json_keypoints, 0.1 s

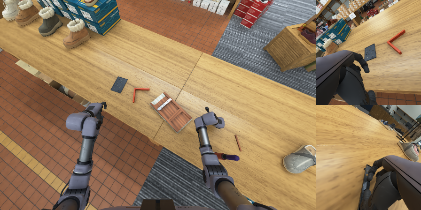R 411 -434 763, 0 -3 -100, 0 -100 3, 10, tips 16 30 107, 23 65 108, 5 44 70, -11 40 61, -27 38 56. L 440 350 931, 0 0 -100, -100 0 0, 27, tips 16 -18 108, 23 -75 110, 5 -44 74, -11 -40 66, -27 -38 59. Base. Head 0 69. Camera 216 0 1645, 36 0 -93, 0 -100 0
{"right": {"points": [411.2, -429.7, 882.6, 410.8, -418.7, 762.2, 411.0, -448.6, 763.2], "thumb": [16.1, 29.5, 106.9], "index": [22.6, 65.4, 107.7], "middle": [5.0, 43.6, 69.8], "ring": [-11.4, 40.3, 61.5], "little": [-27.1, 37.7, 55.7]}, "left": {"points": [439.4, 350.7, 1050.5, 416.6, 350.2, 930.4, 463.1, 350.3, 930.6], "thumb": [15.7, -17.8, 108.2], "index": [23.4, -74.8, 110.0], "middle": [5.0, -43.7, 73.9], "ring": [-11.3, -39.7, 66.2], "little": [-27.1, -37.8, 59.4]}, "base": [0.0, 0.0, 0.000], "head": [0.000, 1.200]}

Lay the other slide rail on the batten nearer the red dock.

{"right": {"points": [410.8, -430.5, 881.2, 410.8, -415.1, 760.6, 411.0, -453.8, 761.9], "thumb": [15.7, 23.1, 108.6], "index": [22.7, 70.1, 109.5], "middle": [5.0, 43.6, 74.2], "ring": [-11.4, 40.3, 65.9], "little": [-27.1, 37.7, 59.6]}, "left": {"points": [439.4, 350.8, 1050.5, 416.4, 350.3, 930.4, 463.2, 350.3, 930.6], "thumb": [15.6, -18.0, 108.1], "index": [23.0, -74.9, 109.9], "middle": [5.0, -43.8, 73.8], "ring": [-11.4, -39.7, 66.3], "little": [-27.3, -37.7, 59.5]}, "base": [0.0, -0.1, 0.000]}
